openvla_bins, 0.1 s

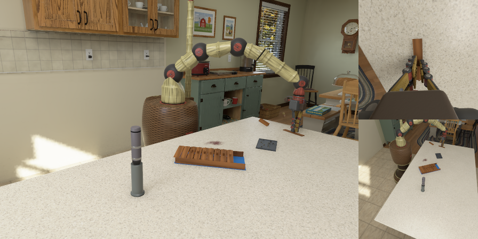R 695 56 1517, -2 96 27, -87 11 -47, 7. Base. Camera 474, 2 -96 -27

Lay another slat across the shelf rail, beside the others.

129 123 127 128 128 128 8 128 128 128
